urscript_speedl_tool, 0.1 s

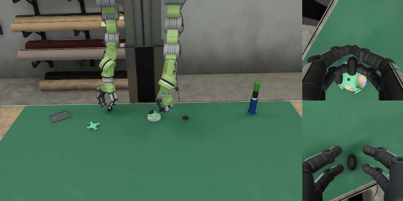R -297 914 1342, -10 97 -20, -89 0 46, 34, tips 18 -25 147, 18 25 146, -18 25 147, -18 -25 147. L 46 906 1291, -5 90 42, 59 37 -72, 0, tips 18 3 146, 18 -7 146, -18 -14 146, -18 14 145. Base. Camera 963, -2 55 83, 100 3 0

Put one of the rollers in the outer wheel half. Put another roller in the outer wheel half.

speedl(in_tool([-0.006, -0.008, 0.039, 0.00, 0.00, 0.00]), a=5) # right
rq_move(187) # right
set_thumb([0.000, 0.000, 0.000]) # right
set_index([0.000, 0.000, 0.000]) # right
set_middle([0.000, 0.000, 0.000]) # right
set_ring([0.000, 0.000, 0.000]) # right
speedl(in_tool([-0.084, 0.016, -0.014, 0.02, 0.11, -0.12]), a=5) # left
rq_move(255) # left
set_thumb([0.000, 0.000, 0.000]) # left
set_index([0.000, 0.000, 0.000]) # left
set_middle([0.000, 0.000, 0.000]) # left
set_ring([0.000, 0.000, 0.000]) # left
set_base([0.000, 0.000, 0.00])
